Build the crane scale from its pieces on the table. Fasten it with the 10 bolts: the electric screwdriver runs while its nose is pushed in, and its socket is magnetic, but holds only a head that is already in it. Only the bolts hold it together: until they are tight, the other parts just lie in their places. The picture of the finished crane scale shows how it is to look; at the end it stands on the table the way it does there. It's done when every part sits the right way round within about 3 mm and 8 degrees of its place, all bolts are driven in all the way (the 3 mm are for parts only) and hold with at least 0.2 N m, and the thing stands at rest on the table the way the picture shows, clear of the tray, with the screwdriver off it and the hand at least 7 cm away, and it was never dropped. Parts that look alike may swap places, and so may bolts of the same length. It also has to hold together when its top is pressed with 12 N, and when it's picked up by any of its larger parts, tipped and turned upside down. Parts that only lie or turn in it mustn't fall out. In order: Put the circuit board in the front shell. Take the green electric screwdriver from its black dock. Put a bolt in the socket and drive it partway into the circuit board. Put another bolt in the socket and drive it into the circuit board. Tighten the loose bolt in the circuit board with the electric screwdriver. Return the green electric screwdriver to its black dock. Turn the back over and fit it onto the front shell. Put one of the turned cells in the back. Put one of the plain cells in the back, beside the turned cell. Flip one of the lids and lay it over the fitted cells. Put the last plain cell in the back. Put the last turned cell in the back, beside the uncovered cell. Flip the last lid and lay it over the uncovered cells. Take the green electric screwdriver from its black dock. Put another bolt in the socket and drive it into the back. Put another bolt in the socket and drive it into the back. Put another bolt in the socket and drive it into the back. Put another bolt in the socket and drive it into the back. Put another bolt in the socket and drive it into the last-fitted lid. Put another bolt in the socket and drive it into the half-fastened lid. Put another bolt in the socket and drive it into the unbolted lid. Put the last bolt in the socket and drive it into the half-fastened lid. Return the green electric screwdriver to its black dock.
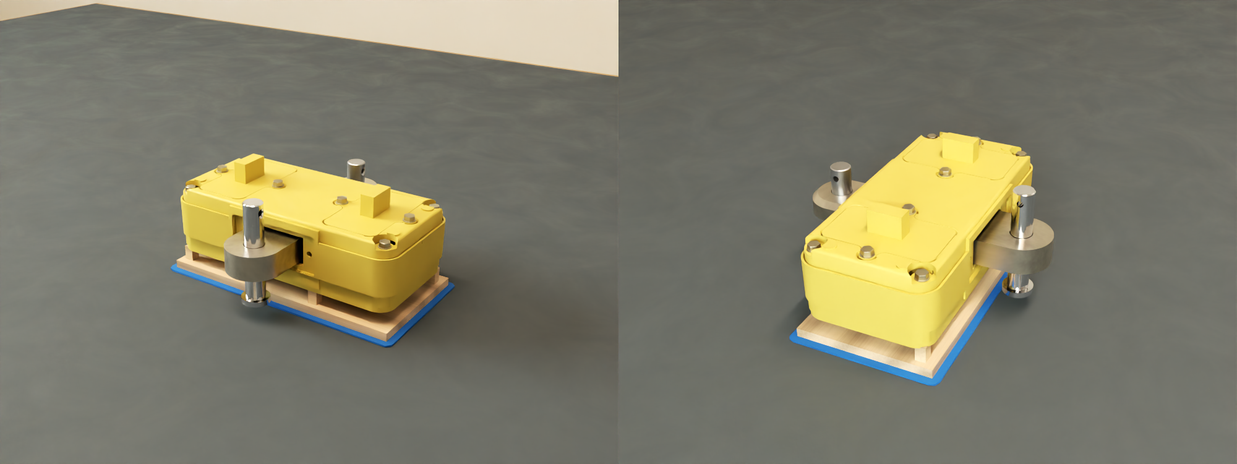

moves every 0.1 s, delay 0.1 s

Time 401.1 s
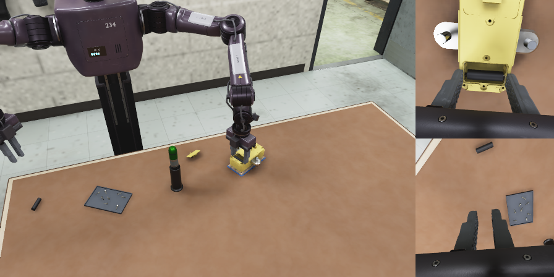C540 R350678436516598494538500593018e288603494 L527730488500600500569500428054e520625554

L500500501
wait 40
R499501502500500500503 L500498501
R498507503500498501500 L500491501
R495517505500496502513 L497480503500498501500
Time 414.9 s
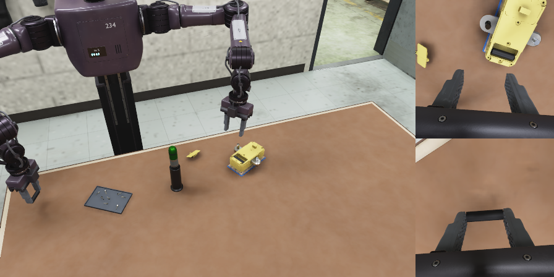C540 R343728443501600500509500600048e294622486 L521703497493599488584500446054e524620577

R536469508500492500500e518487487
R542474508501490500500
R544476509501488500500
R546476509500487500500
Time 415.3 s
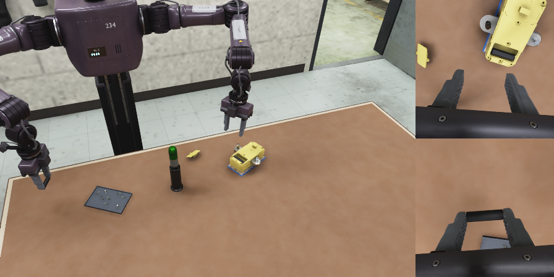C540 R358714445501600500499500600048e299617482 L521703497492599488584500446054e524620577

R546476509500488500500e535482483
R545476510500488500500e538477485
R545476510500488500500e539475488
R545477510500488500500e540476492
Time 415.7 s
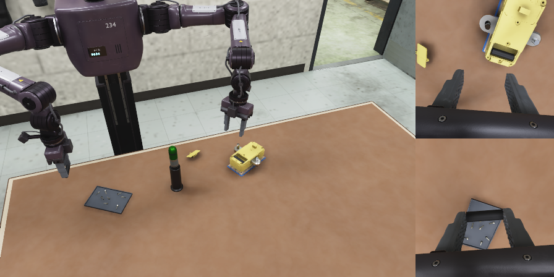C540 R378703449500600500480500598048e313609475 L521703497492599488584500446054e524619577

R544476509500488499500
R544475509500487499500e539484496
R545476510500487500500e544477500
R544477509500488500500
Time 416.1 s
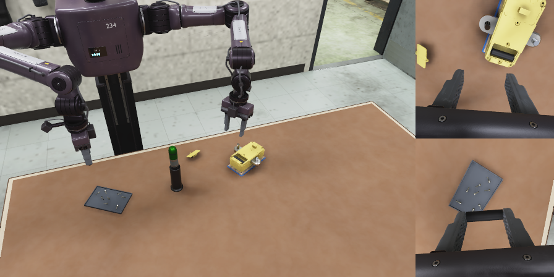C540 R398693453500600500462500592048e330600472 L521703497492599488584500446054e524619577

R543477509500488499500e541485505
R543476509500488499500
R544476510500488500500e545484512
R543477510500488500500e545483516
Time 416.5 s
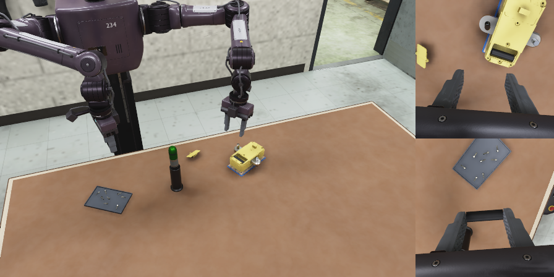C540 R418683457501600500445500583048e348592475 L521703497492599488584500446054e524619577

R539478508500489499500
R530483506500491499500
R519489504500494499500
R509493502
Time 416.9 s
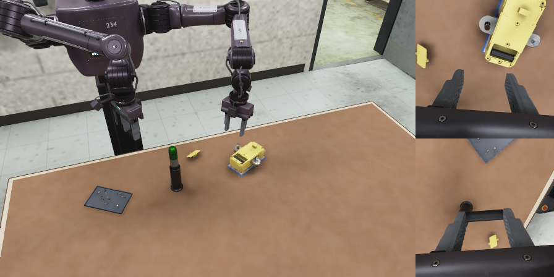C540 R436674461500600501432500573048e364586481 L521703497492599488584500446054e524619577

hold
R499499501500500500500
hold
hold
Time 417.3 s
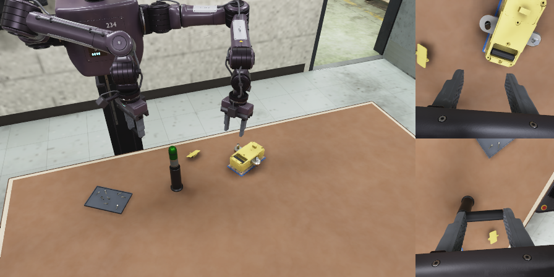C540 R439672461501600501430500572048e367586482 L521703497492599488584500446054e524619577

hold
B500501500
B500506500
B500513500
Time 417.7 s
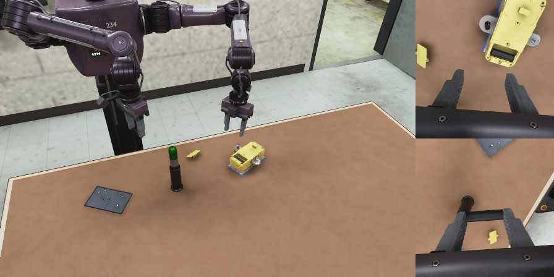C540 R439673461501600501430500572048e367586482 L521703497492599488584500446054e524619577

B500521500
B500528500
B500534500
B500539500
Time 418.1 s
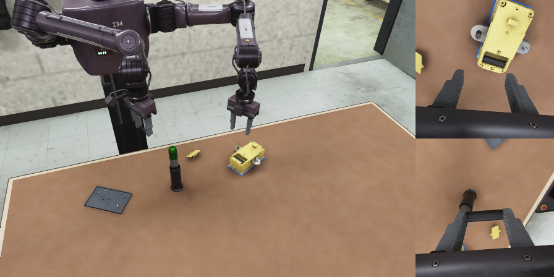C540 R446673463501600501430500572048e375586485 L529703499493599488584500446054e532619580

B500544500
B500548500
B500551500
B500554500
